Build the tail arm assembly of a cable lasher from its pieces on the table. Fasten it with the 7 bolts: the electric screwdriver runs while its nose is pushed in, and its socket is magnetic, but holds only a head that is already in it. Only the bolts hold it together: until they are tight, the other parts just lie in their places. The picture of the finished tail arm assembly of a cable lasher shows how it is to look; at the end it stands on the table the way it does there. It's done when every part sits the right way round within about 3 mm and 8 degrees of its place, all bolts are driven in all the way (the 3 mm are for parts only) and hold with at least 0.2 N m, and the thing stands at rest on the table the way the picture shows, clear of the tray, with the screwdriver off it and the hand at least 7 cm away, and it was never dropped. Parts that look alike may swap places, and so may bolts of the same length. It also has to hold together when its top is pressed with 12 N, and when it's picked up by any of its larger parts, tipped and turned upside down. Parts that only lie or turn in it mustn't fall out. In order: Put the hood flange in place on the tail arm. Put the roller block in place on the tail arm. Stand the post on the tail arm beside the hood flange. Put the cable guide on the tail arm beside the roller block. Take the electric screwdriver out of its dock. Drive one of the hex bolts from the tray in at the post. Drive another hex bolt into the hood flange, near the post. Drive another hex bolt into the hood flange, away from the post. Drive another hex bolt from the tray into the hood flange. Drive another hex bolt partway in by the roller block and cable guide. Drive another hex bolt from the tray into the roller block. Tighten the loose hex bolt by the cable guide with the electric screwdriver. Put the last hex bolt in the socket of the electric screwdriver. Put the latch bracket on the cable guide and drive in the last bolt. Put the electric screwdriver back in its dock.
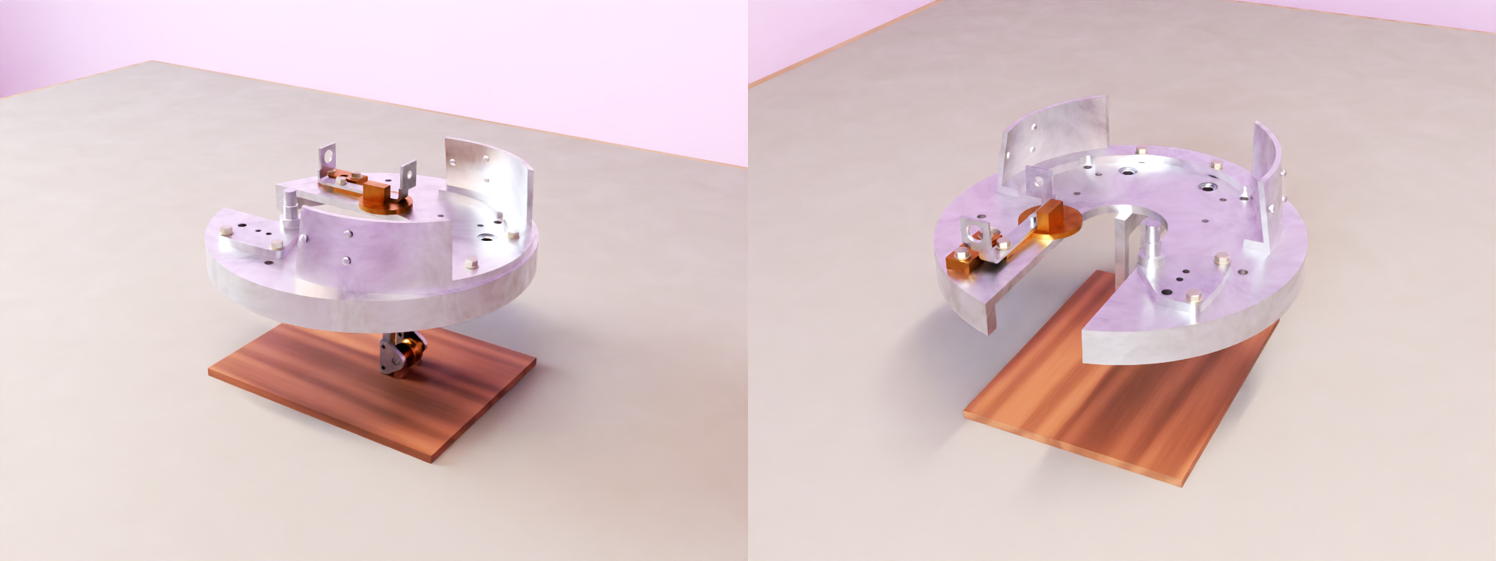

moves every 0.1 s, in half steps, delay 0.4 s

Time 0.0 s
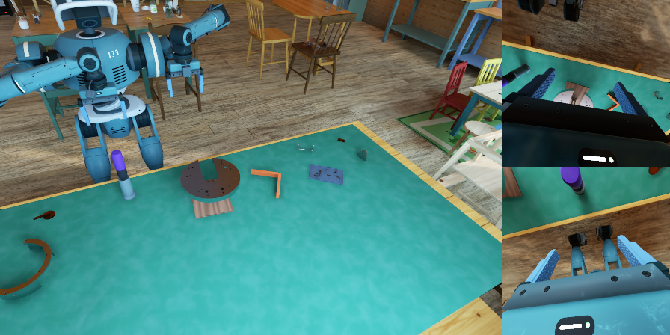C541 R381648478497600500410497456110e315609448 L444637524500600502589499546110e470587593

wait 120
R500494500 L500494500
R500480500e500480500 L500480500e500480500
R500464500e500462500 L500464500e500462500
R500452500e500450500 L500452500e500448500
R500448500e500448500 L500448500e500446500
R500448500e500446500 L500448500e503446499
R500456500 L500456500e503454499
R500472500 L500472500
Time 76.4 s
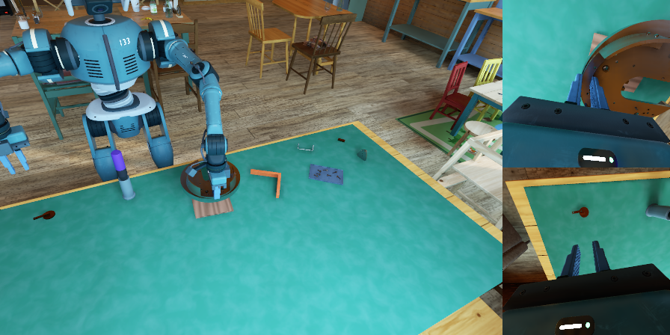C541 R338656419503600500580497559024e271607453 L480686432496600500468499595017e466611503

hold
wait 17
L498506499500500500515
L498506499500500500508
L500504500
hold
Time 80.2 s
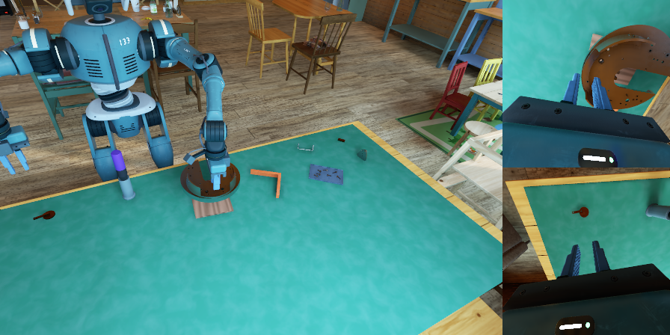C541 R338656419503600500580497559024e271607453 L480673432496600500468499595025e469605505

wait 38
L502500501500500500540
L504496505500498500540
L509490512500496500540
L521488528500492500540
L535490549500488500538
L548494567500484500500
L555498578502482501500
L558500582502480501500
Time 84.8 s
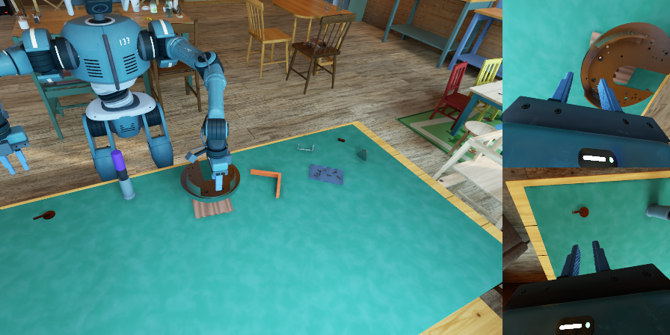C541 R338656419503600500580497559024e271607453 L481672434496600500466499594052e471604506

L560500583502480501500e546480573
L558500582500480500500
L556498581500480500500
L556504581502480501500
L557508579502480501500e527510572
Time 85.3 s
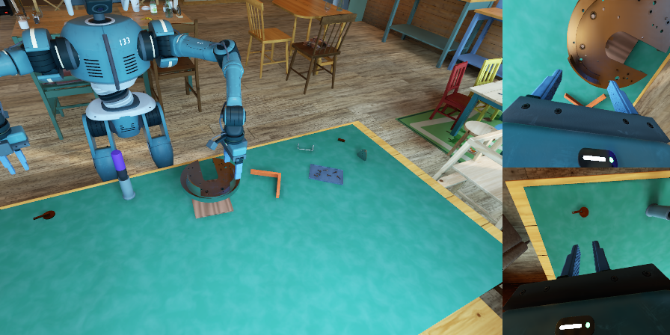C541 R338656419503600500580497559024e271607453 L495671452496600500452498588086e485598523

L557518579501480498500
L556526581501480498500
L556532581500480500500
L559534580502480501500
L557536579502480501500e510528556
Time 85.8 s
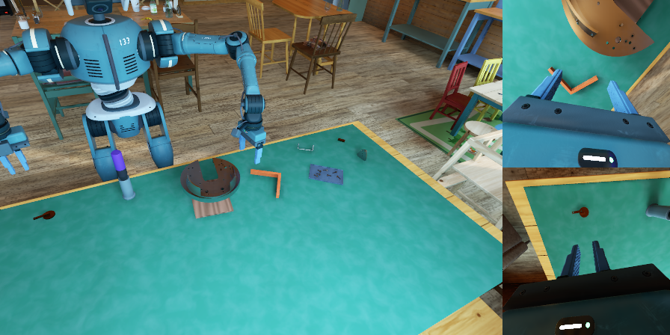C541 R338656419503600500580497559024e271607453 L510672474496600499436498577086e494597542

Re501500498 L556536576501480498500
L555536578501480498500
L553534577500480500500
L556532576500480500500
L561534579500480500500
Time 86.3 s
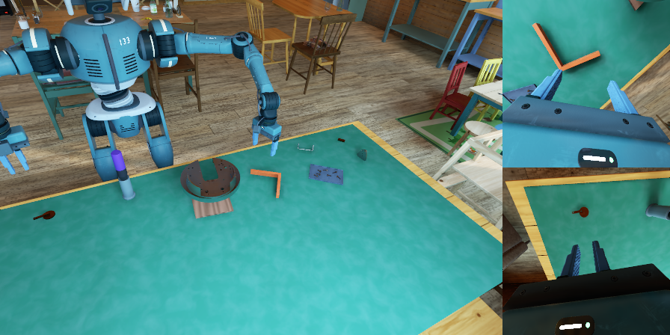C541 R338656419503600500580497559024e271606453 L525680495496600499423498564086e498602559

L559534576501480498500
L554532568501482498500
L539526553500486500500
L526516535500492500500
L513508518501496498500
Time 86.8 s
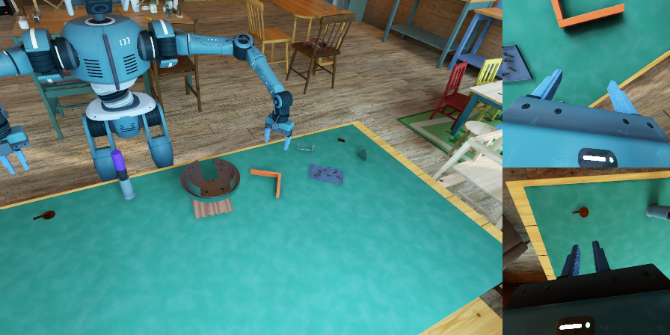C541 R338656419503600500580497559024e271607453 L540690515497600499413498549086e498608570

hold
hold
hold
hold
hold
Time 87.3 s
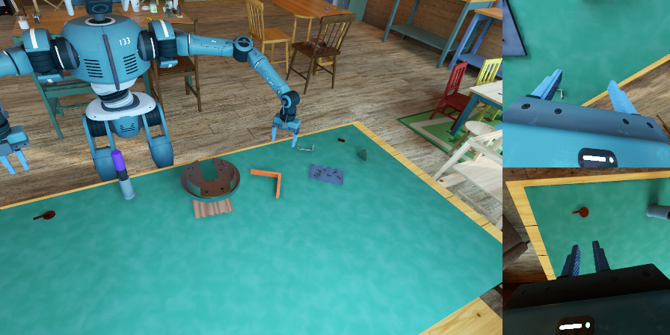C541 R338656419503600500580497559024e271607453 L548694525498600499409498541086e498610572

B500503500
B500507500
B500512500
L502502501 B500515500
B500518500
B500522500
B500525500
